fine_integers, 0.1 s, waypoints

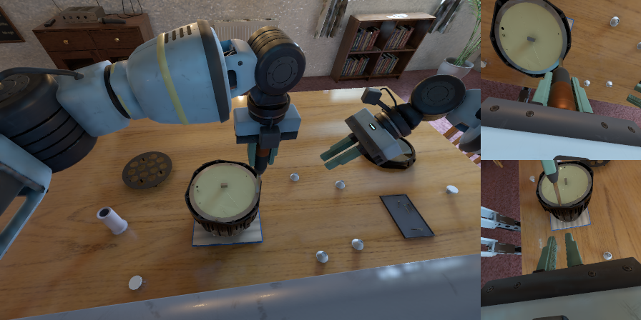R 427 -249 275, -1 71 -70, 100 0 -1, 16. L 431 -90 297, 1 0 -100, 0 -100 0, 31. Base. Camera 146 -10 629, 65 -8 -75, -12 -99 0
42687,-24859,27524,-17526,-17518,-7293,1625,43120,-9008,29674,-31398,38,-118,3064,0,0,0

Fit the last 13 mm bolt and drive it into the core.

42752,-24869,27429,-17592,-17507,-7287,1625,43175,-8997,29681,-31409,27,-158,0,-28,-11,0
